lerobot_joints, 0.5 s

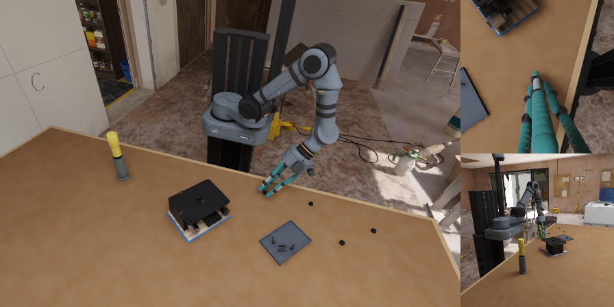R joints -56 -12 33 133 -53 53 120, 335 240 22, 29 -49 -82, -55 -79 28, 29. Torso joints 641. Base. Camera 999 224 704, -76 -16 -63, -26 96 8
{"j1.pos": -55.7, "j2.pos": -12.3, "j3.pos": 32.6, "j4.pos": 133.0, "j5.pos": -53.3, "j6.pos": 52.6, "j7.pos": 120.2, "grip.pos": 23, "t1.pos": 641.3, "forward.pos": 0.0, "left.pos": 0.0, "turn_left.pos": 0.0}

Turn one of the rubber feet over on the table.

{"j1.pos": -54.6, "j2.pos": -11.9, "j3.pos": 30.5, "j4.pos": 134.8, "j5.pos": -52.1, "j6.pos": 49.8, "j7.pos": 119.2, "grip.pos": 16, "t1.pos": 641.4, "forward.pos": 0.0, "left.pos": -0.1, "turn_left.pos": 0.0}
